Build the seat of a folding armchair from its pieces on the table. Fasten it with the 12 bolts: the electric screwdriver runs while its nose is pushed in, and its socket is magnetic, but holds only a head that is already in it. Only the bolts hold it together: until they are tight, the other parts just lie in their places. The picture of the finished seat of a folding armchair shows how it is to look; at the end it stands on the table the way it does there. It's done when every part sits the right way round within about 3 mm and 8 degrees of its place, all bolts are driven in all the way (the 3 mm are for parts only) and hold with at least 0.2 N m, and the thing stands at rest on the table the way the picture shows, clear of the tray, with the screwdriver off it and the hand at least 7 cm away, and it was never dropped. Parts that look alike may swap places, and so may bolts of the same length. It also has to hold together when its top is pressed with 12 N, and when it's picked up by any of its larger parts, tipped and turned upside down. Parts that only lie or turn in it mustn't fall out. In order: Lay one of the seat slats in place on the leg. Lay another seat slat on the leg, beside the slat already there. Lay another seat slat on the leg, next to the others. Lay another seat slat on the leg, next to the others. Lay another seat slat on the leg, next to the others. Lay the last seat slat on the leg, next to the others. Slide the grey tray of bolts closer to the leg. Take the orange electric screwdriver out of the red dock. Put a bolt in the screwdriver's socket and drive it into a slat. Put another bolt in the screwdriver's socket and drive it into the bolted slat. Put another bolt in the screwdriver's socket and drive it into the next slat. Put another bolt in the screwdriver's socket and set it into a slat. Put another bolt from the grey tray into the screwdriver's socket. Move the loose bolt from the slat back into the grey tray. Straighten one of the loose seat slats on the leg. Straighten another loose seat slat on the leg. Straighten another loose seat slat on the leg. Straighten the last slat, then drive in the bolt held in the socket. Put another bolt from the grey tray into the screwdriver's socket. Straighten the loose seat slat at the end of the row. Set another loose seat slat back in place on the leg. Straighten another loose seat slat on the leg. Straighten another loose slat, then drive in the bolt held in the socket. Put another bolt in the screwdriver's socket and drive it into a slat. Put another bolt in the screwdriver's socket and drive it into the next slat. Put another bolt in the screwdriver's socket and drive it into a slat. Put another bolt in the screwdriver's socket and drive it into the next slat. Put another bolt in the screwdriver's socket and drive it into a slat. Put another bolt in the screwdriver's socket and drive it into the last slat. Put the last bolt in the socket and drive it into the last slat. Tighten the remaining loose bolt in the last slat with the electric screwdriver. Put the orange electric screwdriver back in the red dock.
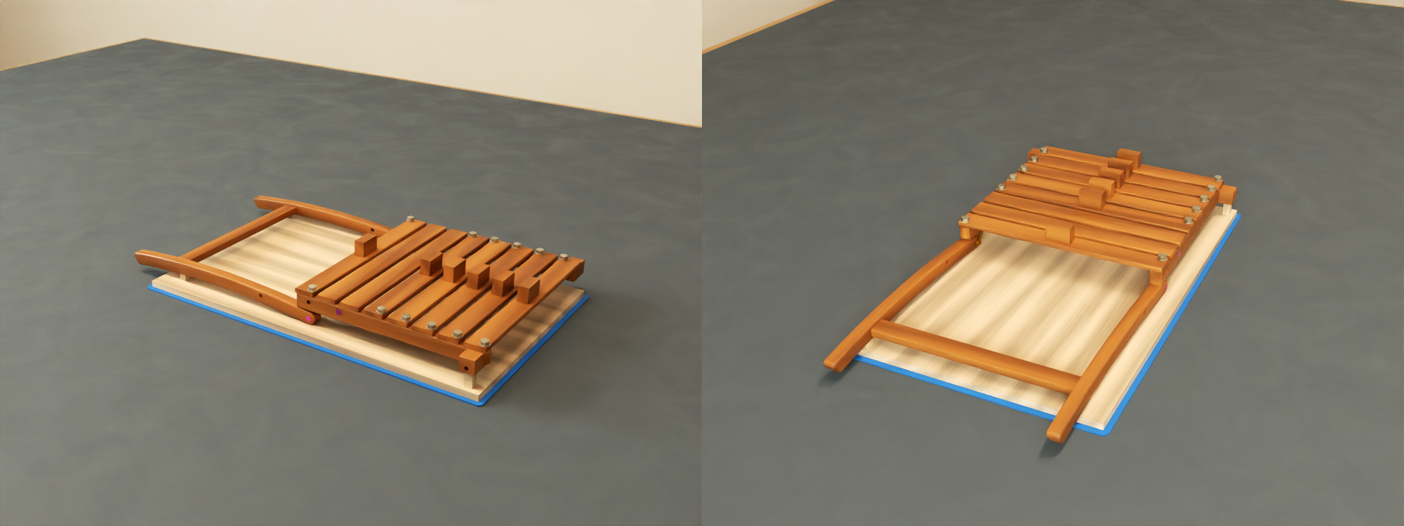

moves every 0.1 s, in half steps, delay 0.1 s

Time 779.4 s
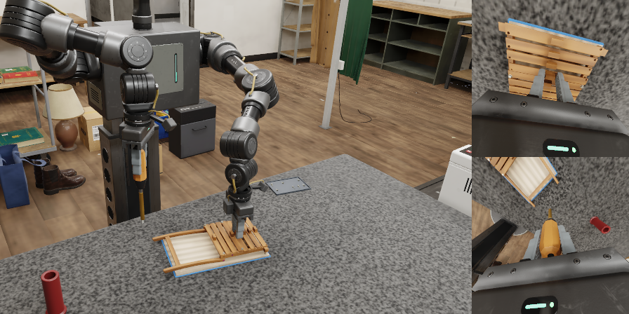C527 R445632500497600500488500401031e388543499 L511696522500600500535500406017e524598575

hold
hold
hold
hold
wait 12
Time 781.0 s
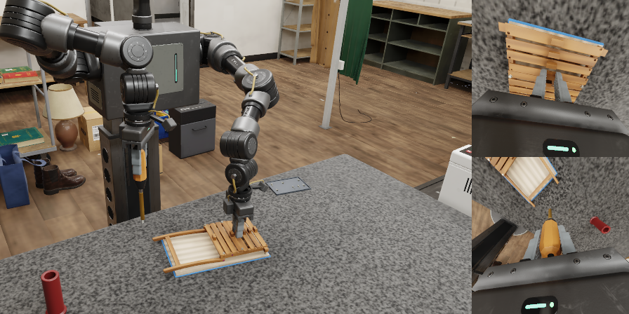C527 R445632500497600500488500401031e388543499 L511696522500600500535500406017e524598575

hold
hold
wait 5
L500498502
L501498506
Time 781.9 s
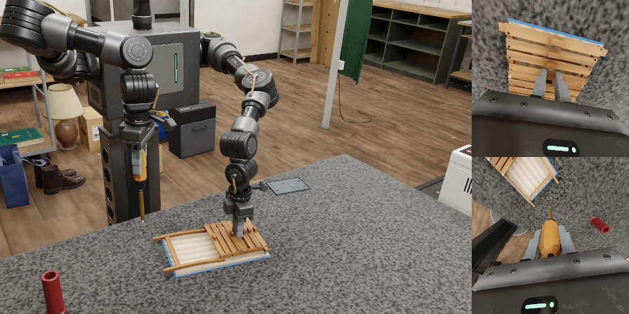C527 R445632500497600500488500401031e388543499 L511696522500600500535500406017e524598575

L503498506
L505502507
hold
hold
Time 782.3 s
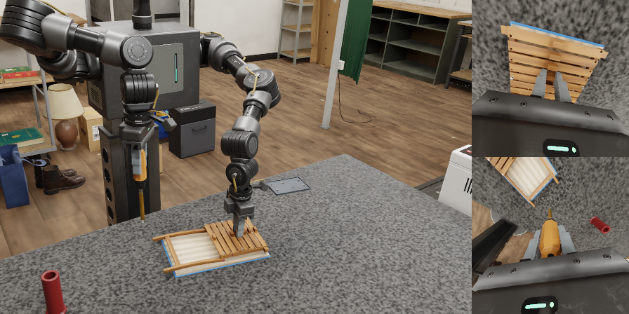C527 R445632500497600500488499401031e388543499 L512696523500600500535500406017e526598576

hold
hold
hold
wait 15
L500500500500500500515
